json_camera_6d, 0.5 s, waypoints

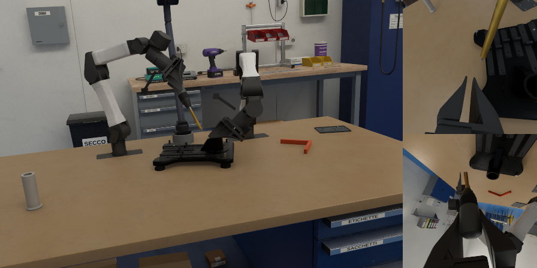R -81 -167 1432, 77 62 -17, 7 17 98, 37. L 38 4 1373, -68 73 9, 25 11 96, 12. Camera 1251, -6 -96 -26
{"right": {"position": [-0.081, -0.167, 1.432], "rotation": [-0.637, 0.766, -0.088, 0.075, 0.175, 0.982], "gripper": 0.037}, "left": {"position": [0.038, 0.004, 1.373], "rotation": [-0.689, -0.679, 0.255, 0.246, 0.112, 0.963], "gripper": 0.012}}

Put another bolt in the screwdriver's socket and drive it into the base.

{"right": {"position": [-0.029, -0.174, 1.490], "rotation": [-0.812, 0.549, 0.199, 0.118, -0.180, 0.977], "gripper": 0.027}, "left": {"position": [0.170, 0.032, 1.333], "rotation": [-0.851, -0.525, -0.004, -0.028, 0.037, 0.999], "gripper": 0.012}}
